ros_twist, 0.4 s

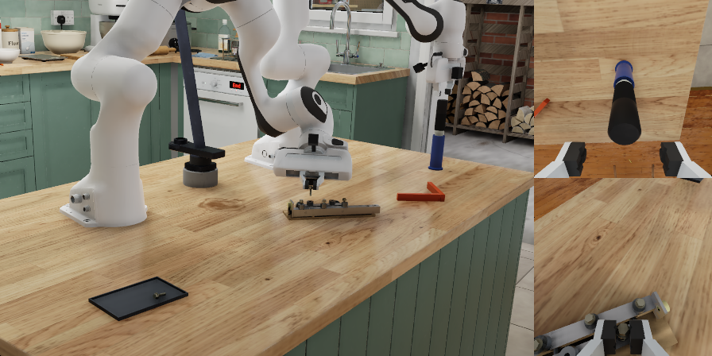R 390 -15 839, 43 -74 -52, -86 -50 0, 11. L 430 666 1015, 0 0 -100, 5 100 0, 62. Camera 1260 -1361 1295, -58 77 -27, 79 61 3

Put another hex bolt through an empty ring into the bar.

right_twist: {linear: {x: 0.005, y: -0.005, z: -0.023}, angular: {x: 0.00, y: 0.00, z: 0.00}}
right_gripper: {position: 0.000}
left_twist: {linear: {x: 0.000, y: 0.000, z: 0.000}, angular: {x: 0.00, y: 0.00, z: 0.00}}
left_gripper: {position: 0.062}
